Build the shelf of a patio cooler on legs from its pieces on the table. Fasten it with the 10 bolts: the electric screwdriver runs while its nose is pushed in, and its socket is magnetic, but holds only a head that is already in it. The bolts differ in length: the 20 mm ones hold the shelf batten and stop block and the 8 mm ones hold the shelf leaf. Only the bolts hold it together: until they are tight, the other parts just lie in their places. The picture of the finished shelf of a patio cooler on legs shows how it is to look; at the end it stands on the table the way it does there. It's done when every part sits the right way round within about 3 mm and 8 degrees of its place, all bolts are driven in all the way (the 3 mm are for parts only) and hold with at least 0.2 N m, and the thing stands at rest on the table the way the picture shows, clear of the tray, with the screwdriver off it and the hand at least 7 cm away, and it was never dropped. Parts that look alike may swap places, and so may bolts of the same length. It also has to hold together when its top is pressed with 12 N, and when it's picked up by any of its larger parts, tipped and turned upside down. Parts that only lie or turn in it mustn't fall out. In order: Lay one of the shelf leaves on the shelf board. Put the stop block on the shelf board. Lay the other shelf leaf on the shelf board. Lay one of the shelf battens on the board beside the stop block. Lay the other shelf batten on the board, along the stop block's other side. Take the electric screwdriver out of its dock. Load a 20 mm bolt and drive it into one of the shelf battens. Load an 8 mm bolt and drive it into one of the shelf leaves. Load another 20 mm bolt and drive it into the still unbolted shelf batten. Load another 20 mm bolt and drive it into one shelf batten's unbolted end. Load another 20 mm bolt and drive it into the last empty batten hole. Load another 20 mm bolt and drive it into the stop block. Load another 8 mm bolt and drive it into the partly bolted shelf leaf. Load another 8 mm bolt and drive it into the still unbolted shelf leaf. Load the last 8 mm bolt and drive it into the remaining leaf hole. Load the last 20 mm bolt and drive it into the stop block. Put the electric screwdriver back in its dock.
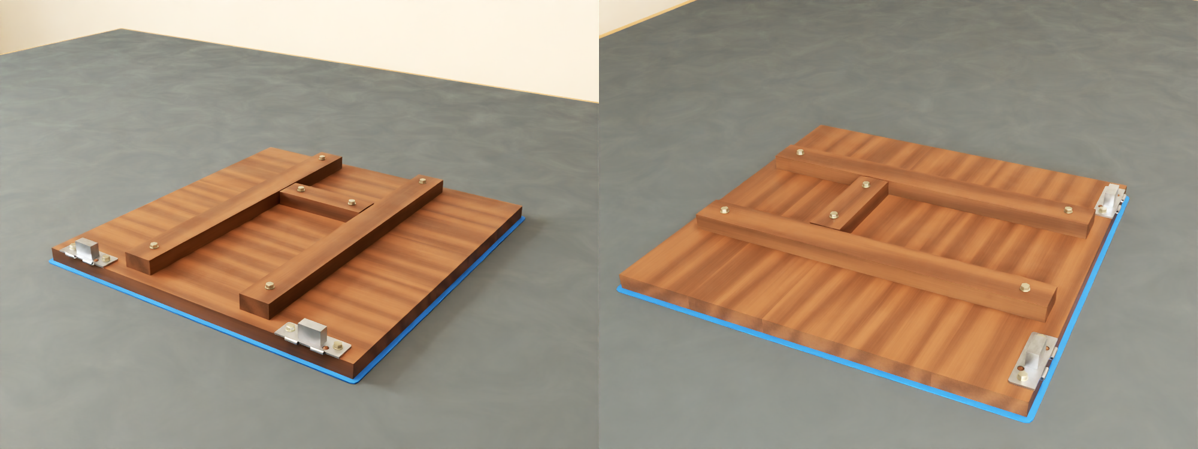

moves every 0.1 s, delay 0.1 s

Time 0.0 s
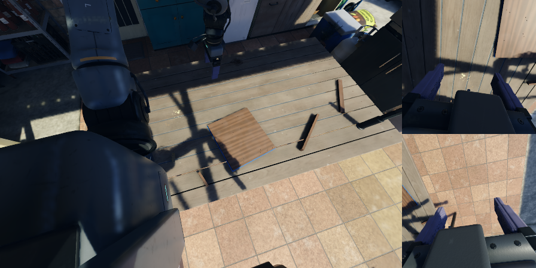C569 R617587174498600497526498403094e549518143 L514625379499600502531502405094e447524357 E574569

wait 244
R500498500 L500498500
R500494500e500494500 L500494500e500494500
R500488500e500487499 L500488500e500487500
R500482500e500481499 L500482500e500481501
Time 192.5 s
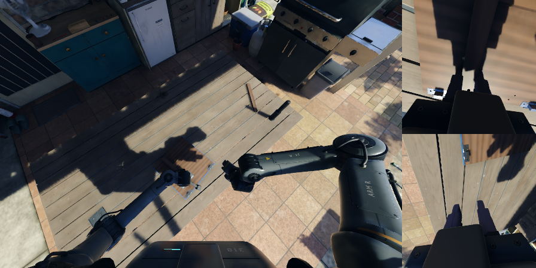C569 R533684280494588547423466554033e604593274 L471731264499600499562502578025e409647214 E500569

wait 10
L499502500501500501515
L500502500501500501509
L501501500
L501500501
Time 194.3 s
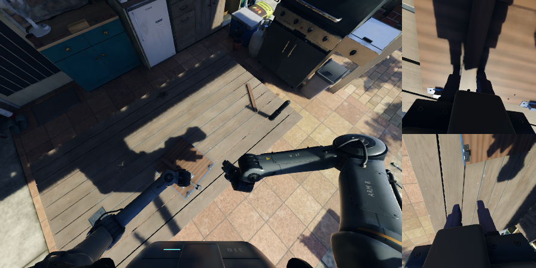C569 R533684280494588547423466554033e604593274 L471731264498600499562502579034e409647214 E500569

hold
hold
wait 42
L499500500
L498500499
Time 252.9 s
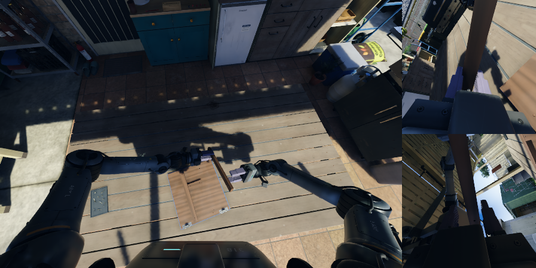C569 R540669263406478475494585447057e630611233 L520690291591537518479579443025e405611272 E500569

R546477493503503485500 L521510470496509529500
R543477493503503484500 L508510471496509530500
R543478492503503484500 L498509475497509530500e541472527
R546479492503503484500 L489509479498509530500
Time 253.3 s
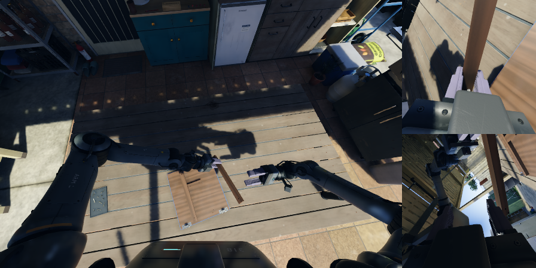C569 R559659260402502479512587451066e643589221 L527695278568573505441559445025e420600284 E500569

R548480493502503483500 L480509483500509531500
R547482494502503483500 L468508486501509531500
R548483494502503483500 L459507489501508531500e541480509
R549485494502503483500 L457512492502507527500
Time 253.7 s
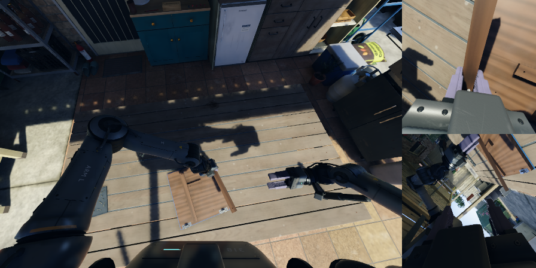C569 R578651252405528485532582453066e645566205 L515700267529596499414526456025e436591286 E500569

R550487493502503482500e497460478 L463519495502506521500
R550489491502503481500 L474523496501504514500
R551490489501503482500 L487520498
R553493489501503482500 L496513499500500502500
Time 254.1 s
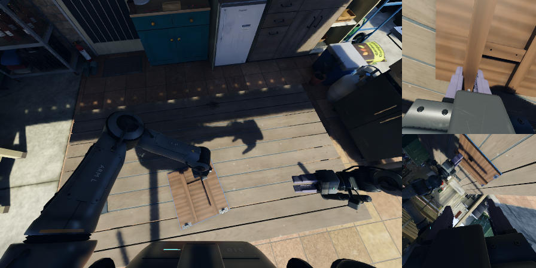C569 R600645248416554491551572453066e643548196 L501708265502600501407503463025e444593285 E500569

R554496491501504481500 L499506500
R555497492500504481500
R556499492500503480500
R556502491500503480500
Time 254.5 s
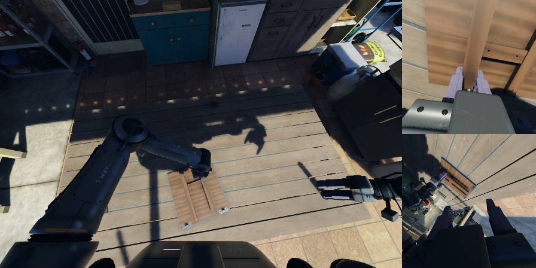C569 R623644244435576496567555450066e639537193 L501710265501600501407502463025e445594285 E500569

R556503491500504480500
R555506490499504481500
R555509490499503481500
R554510490499503480500
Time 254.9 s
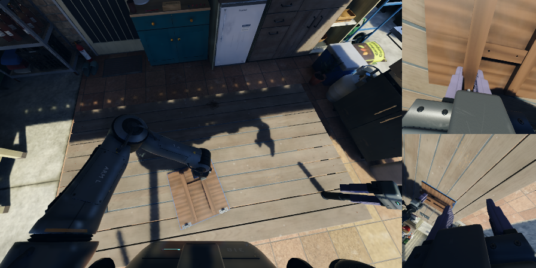C569 R648646240460592498577533446066e637533192 L501710265502600501407502463025e445594285 E500569

R553510490499504480500 L500500500499500500500
R551512491499504481500
R549514492498503483500
R541512494498502486500
